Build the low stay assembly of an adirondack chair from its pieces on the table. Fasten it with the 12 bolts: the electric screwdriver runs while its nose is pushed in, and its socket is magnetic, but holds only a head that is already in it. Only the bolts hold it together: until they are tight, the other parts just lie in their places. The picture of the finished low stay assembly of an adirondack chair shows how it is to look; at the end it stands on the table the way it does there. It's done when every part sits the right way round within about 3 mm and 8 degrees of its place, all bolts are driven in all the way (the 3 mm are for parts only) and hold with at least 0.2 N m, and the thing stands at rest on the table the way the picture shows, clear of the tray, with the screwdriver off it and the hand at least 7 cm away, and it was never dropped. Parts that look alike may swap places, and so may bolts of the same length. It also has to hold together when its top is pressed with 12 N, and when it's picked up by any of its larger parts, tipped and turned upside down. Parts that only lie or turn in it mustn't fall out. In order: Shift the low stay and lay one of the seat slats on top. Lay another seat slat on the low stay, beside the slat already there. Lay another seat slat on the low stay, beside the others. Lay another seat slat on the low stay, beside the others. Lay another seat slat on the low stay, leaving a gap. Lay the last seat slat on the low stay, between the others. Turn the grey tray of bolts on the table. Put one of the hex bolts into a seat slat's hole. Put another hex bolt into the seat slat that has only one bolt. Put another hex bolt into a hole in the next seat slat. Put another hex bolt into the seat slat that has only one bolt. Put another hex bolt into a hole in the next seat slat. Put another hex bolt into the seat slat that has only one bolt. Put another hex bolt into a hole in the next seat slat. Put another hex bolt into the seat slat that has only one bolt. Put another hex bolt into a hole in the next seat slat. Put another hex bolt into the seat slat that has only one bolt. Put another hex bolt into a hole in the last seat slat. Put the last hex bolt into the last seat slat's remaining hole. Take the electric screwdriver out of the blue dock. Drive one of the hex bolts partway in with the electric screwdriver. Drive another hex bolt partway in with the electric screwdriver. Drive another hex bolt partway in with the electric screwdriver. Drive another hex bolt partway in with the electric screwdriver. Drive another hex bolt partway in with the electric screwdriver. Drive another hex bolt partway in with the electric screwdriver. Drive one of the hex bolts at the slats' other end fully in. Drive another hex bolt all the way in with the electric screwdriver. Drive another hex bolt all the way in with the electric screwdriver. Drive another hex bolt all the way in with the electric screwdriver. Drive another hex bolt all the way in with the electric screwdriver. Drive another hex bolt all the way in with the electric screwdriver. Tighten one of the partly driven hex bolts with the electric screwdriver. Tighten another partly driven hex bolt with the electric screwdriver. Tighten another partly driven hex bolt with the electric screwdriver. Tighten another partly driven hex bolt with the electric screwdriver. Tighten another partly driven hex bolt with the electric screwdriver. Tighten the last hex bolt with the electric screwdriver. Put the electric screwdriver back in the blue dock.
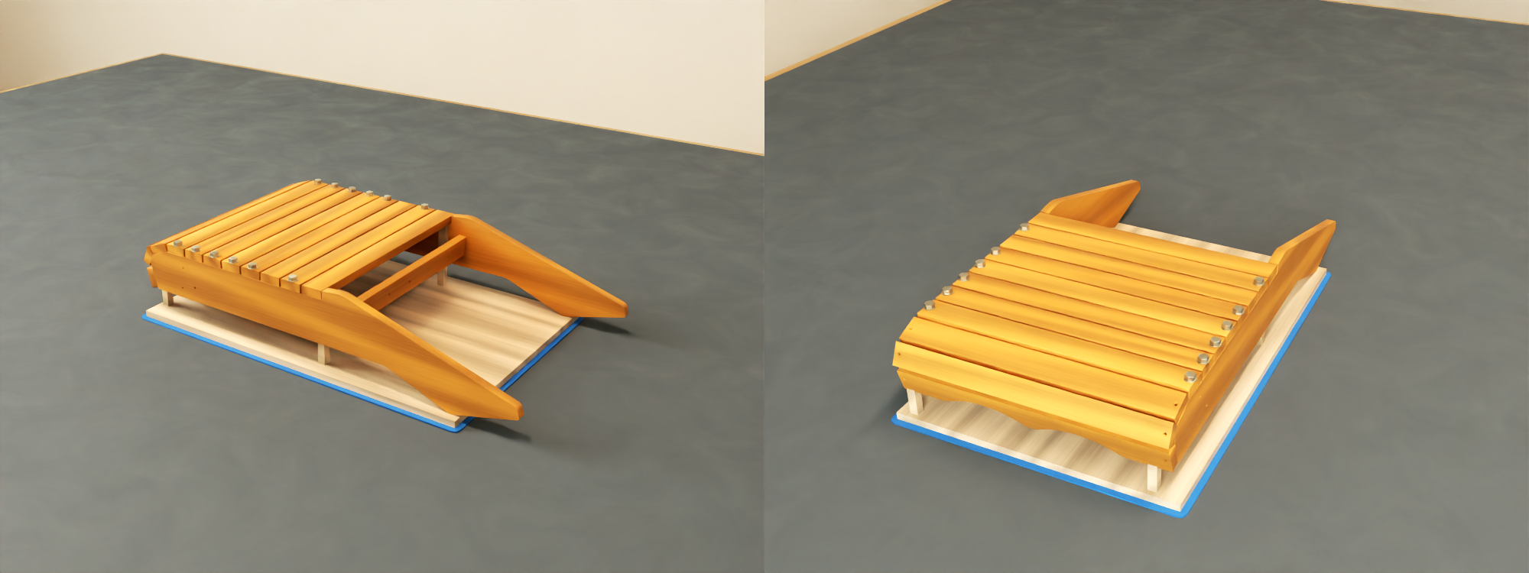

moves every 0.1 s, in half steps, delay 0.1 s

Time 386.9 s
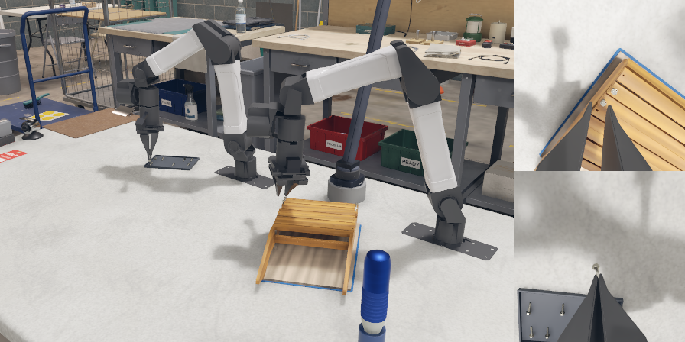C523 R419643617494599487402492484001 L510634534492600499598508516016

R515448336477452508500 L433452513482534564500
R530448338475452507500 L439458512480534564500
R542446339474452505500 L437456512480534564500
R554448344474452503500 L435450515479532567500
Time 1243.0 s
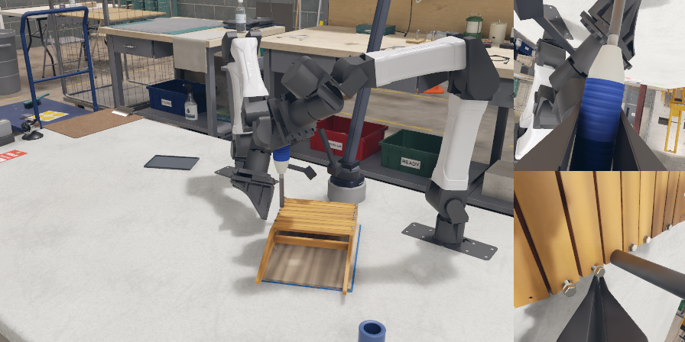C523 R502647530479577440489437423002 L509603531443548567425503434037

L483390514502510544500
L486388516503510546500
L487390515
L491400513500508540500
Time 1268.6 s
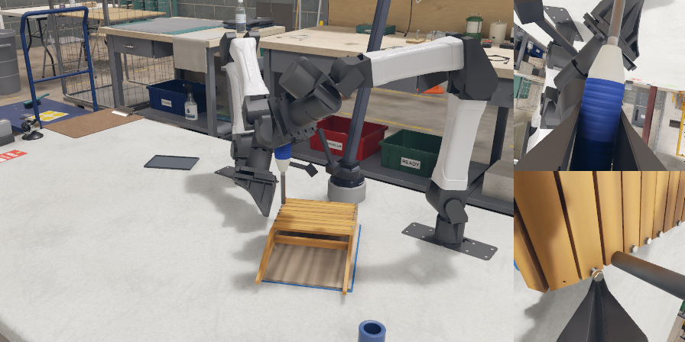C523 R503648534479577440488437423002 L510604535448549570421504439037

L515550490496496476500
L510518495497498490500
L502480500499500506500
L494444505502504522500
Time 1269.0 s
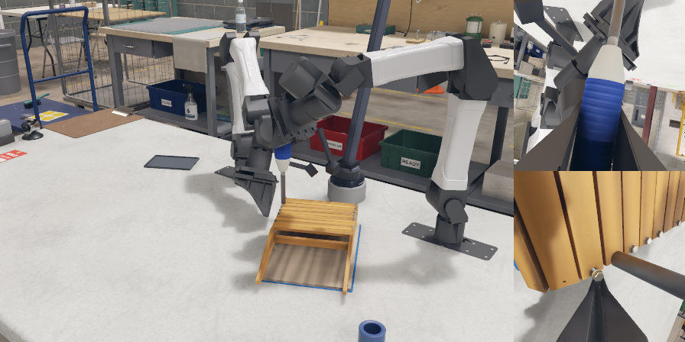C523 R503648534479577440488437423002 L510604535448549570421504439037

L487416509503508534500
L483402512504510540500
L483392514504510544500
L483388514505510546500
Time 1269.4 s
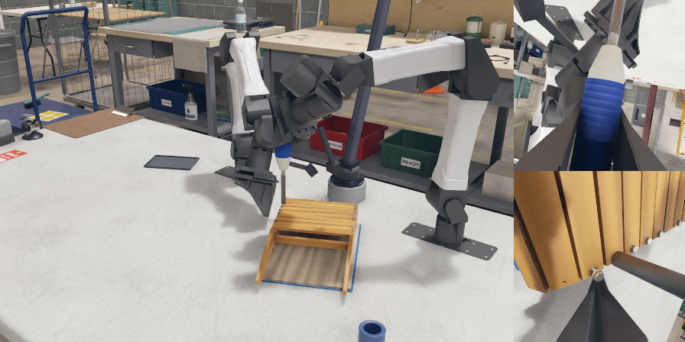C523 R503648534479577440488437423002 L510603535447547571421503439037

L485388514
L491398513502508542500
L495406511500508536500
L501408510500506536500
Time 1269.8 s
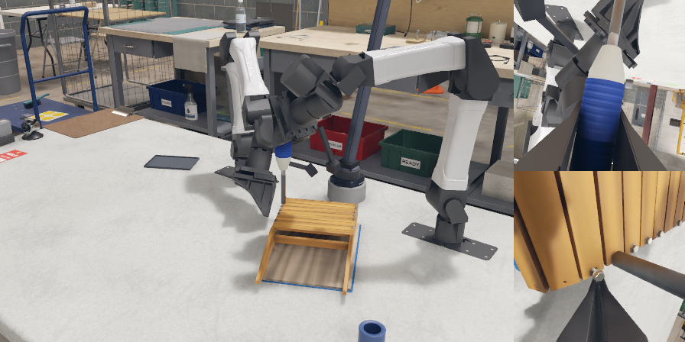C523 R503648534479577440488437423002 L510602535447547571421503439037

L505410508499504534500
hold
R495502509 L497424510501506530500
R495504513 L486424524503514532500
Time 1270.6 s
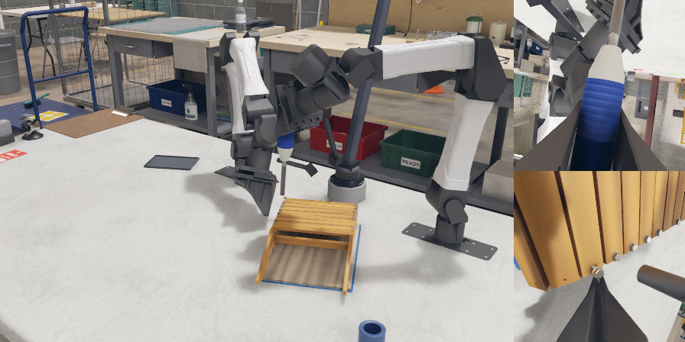C523 R503647535479577440488437423002 L512597537446544572420497441037

R499506532 L490470523505510512500
R497506526 L498492516504506504500
R496508521502502502500 L503504514504502498500
R496508519 L506510516503502494500
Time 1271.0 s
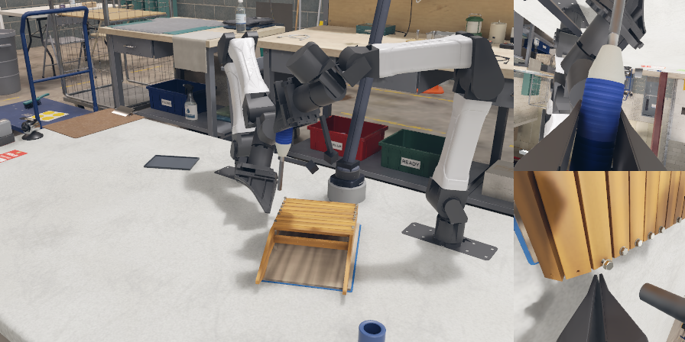C523 R504647537480577439488437424002 L511596539448543574417497444037

L506512516503502494500
L503510514
hold
R495508511 L495496511502502502500
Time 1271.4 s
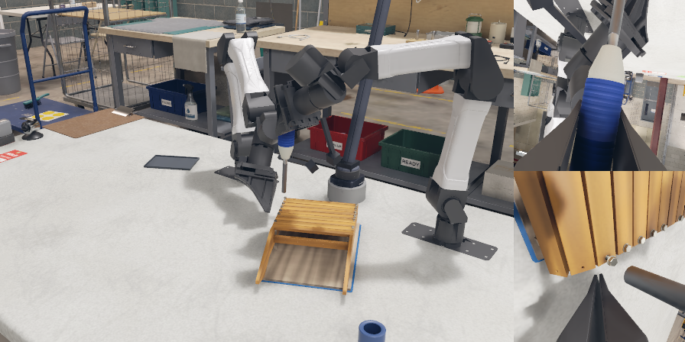C523 R504647538480577439488437424002 L513598540450545574417501444037

hold
hold
hold
L493486509
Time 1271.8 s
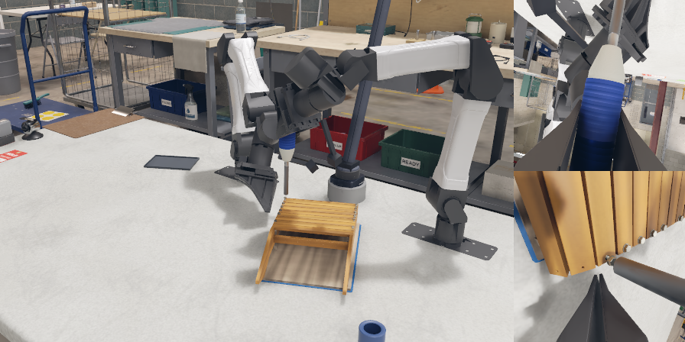C523 R504647538480577439488437424002 L513599541451546574418502443037

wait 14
L491474511503504512500
L491458513502508520500
L489452515502510524500
L489452515500510524500
L489452515501510526500
hold
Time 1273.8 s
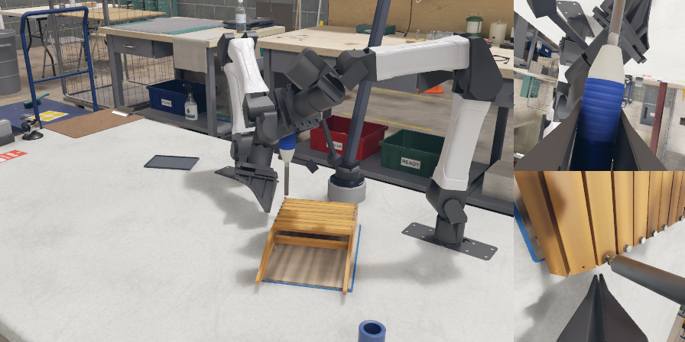C523 R504647538480577439488437424002 L513600541451546574417502444037

L489452513500510524500
hold
hold
L489452511
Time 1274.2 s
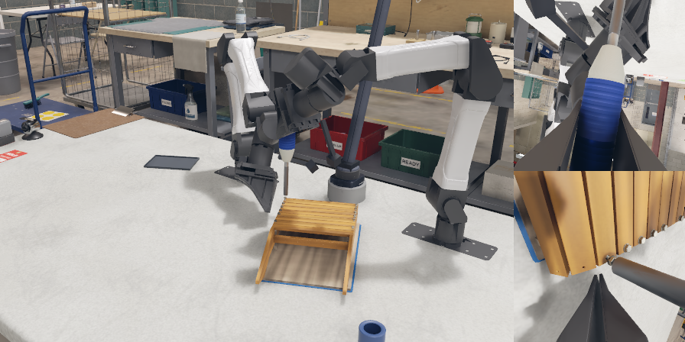C523 R504647538480577439488437424002 L513600541451546574417501445037

hold
hold
hold
hold
hold
hold
hold
hold
hold
hold
hold
hold
hold
hold
hold
hold
hold
L489452507504506522500
L486452501504504520500
L486452499
L486452499
L486452501504504520500
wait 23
L484458506504504518500
L482466506504506516500
L481470506503504514500
L481474506503504512500
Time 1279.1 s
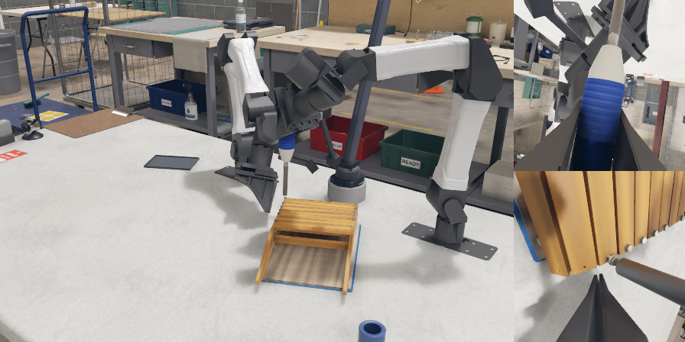C523 R504647538480577440488437423002 L512600540451546574417500444037

L481478506
L482478504503504510500
L482474504
hold
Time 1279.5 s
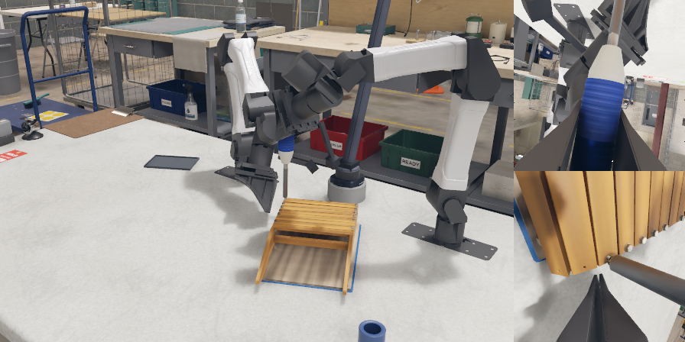C523 R504647538480577440488437423002 L512601540451547574417502444037

hold
hold
hold
hold
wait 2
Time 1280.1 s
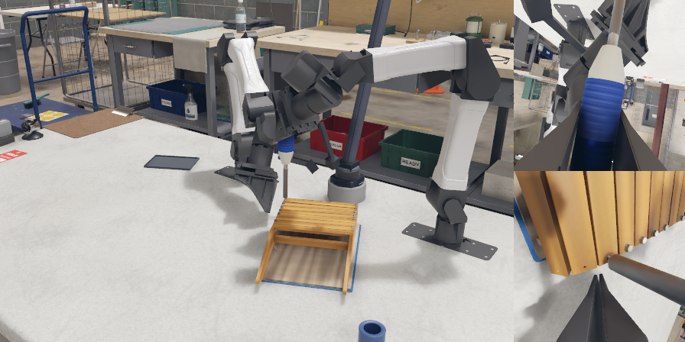C523 R504647538480577440488437423002 L512601540452547574417502444037

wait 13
L484474504
L486482501501502510500
L486486499
L485486495499502510500
L485486493
L485486491
L485486489499500510500
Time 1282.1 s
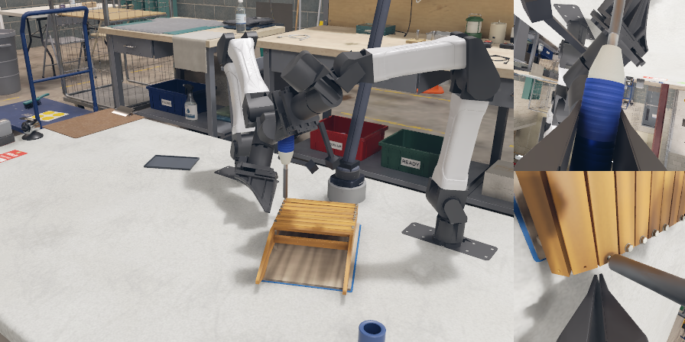C523 R504647538480577440488437423002 L512601540451547574417502444037

hold
L483486488
hold
L483484490
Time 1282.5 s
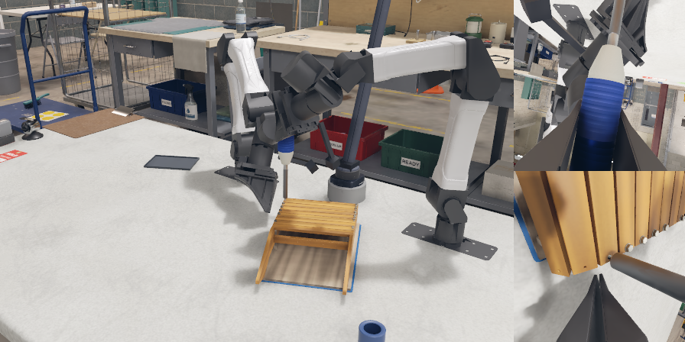C523 R504647538480577440488437423002 L512601539451547573417502444037

hold
L485484495
L488484499501502508500
L488484501
hold
hold
L488484501
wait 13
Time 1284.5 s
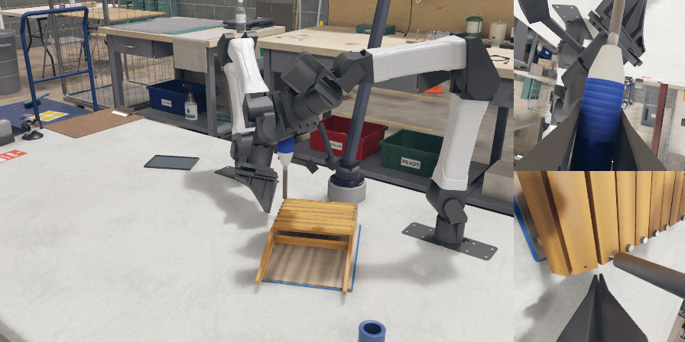C523 R504647538480577440488437423002 L512601539451547574417502444037

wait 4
L490488501501502506500
L498500498500500500500
L506516495497498492500
L507530493497498486500
L507542493496496480500
L509548491496496478500
L509554491496496476500
L511556489495494474500
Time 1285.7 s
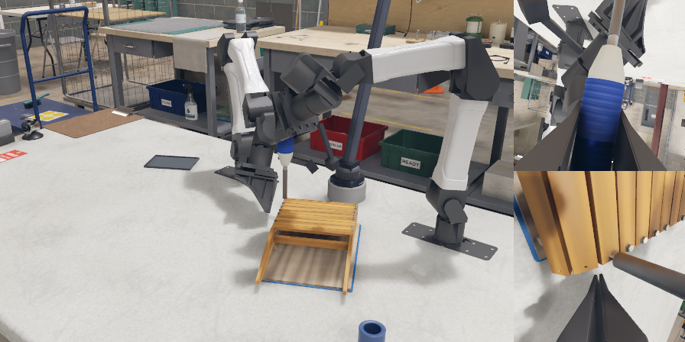C523 R504647538480577440488437423002 L512602539452548574417502444037

L513556489
L513556489495494474500
hold
hold
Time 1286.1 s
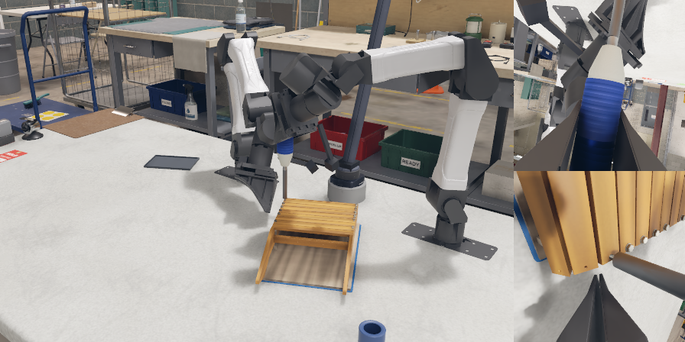C523 R504647538480577440488437423002 L512603539452548573417503444037

hold
L515556488
L513556489
hold
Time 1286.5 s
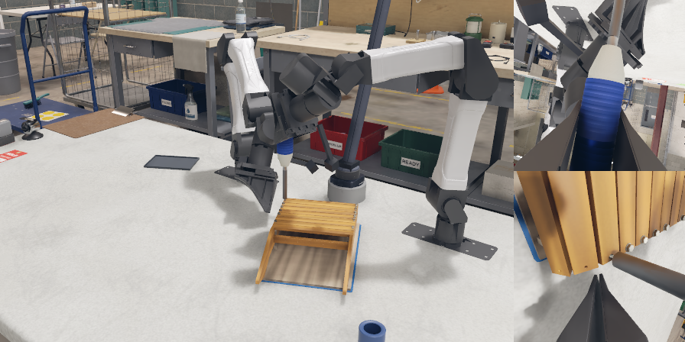C523 R504647538480577440488437423002 L511603539452548573417503444037

hold
hold
L513556489
hold
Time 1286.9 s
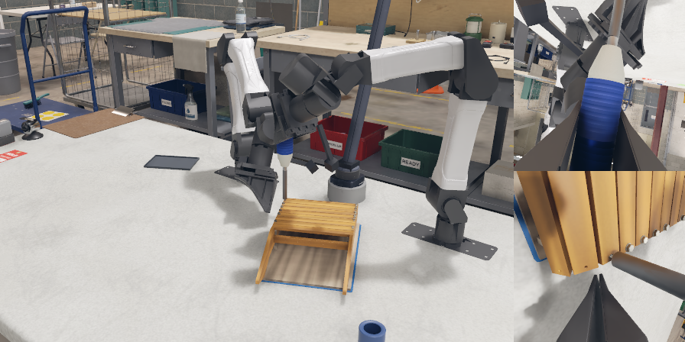C523 R504647538480577440488437423002 L511603539452548573417503444037

hold
hold
L515556488
hold
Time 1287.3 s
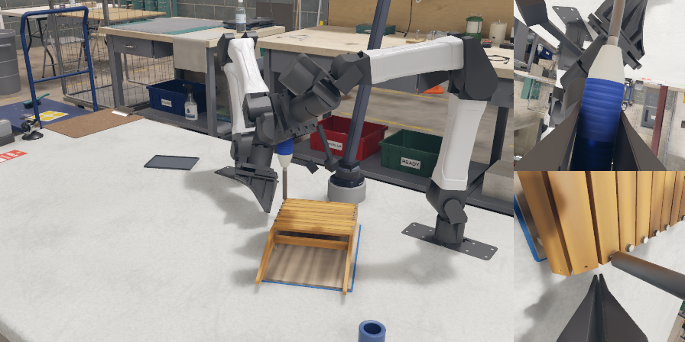C523 R504647538480577440488437423002 L511603539452548573417503444037

L515556490
hold
L515558490
L515558490495496474500
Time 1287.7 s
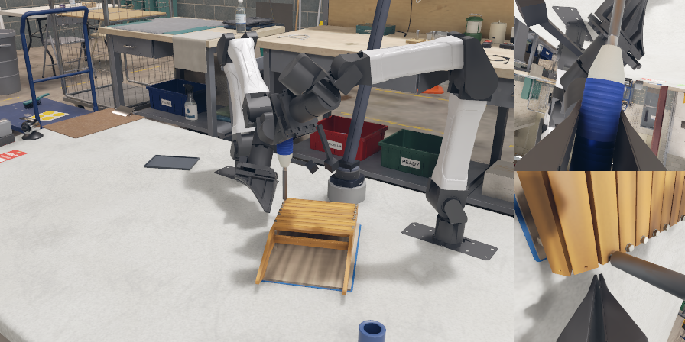C523 R504647538480577440488437423002 L511603539452548573417503444037

hold
hold
L515556488
hold
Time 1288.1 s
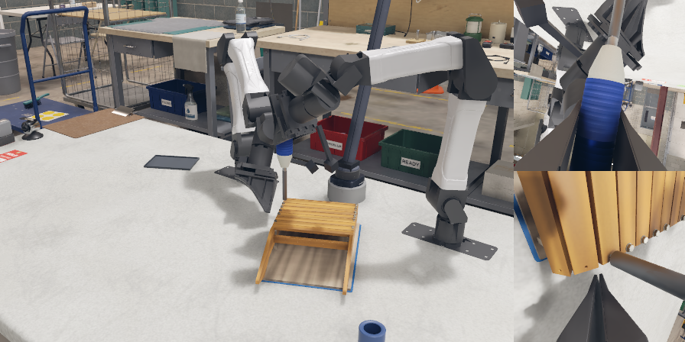C523 R504647538480577440488437423002 L511603539452548574417504444037

L515556490
hold
hold
hold
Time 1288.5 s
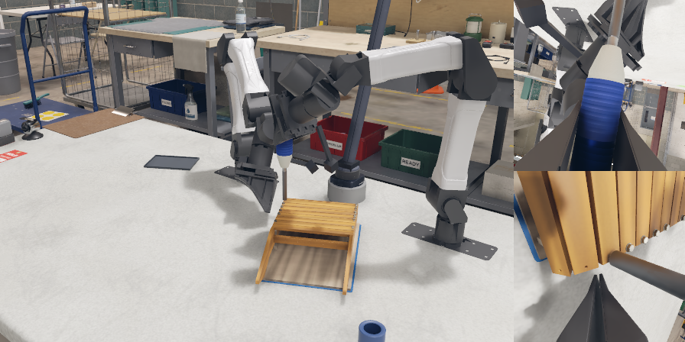C523 R504647538480577440488437423002 L511604539452548574417504444037

L515556490
hold
hold
L515556488
